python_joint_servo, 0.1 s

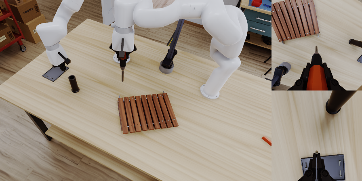R joints -46 9 5 134 10 43 -129, 390 -580 68, 1 17 -99, 99 -16 -2, 2. L joints 40 23 28 78 -10 82 -89, 340 -179 299, -1 -1 -100, 40 -91 0, 30. Camera 958 134 887, -59 -21 -78, -42 90 8
right.servo_j([-0.796, 0.160, 0.096, 2.342, 0.175, 0.755, -2.246])
right.gripper.move(0.002)
left.servo_j([0.695, 0.404, 0.489, 1.355, -0.172, 1.424, -1.552])
left.gripper.move(0.030)

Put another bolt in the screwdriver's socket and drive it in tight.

right.servo_j([-0.825, 0.109, 0.131, 2.413, 0.399, 0.868, -2.396])
right.gripper.move(0.000)
left.servo_j([0.752, 0.465, 0.494, 1.235, -0.200, 1.483, -1.512])
left.gripper.move(0.000)
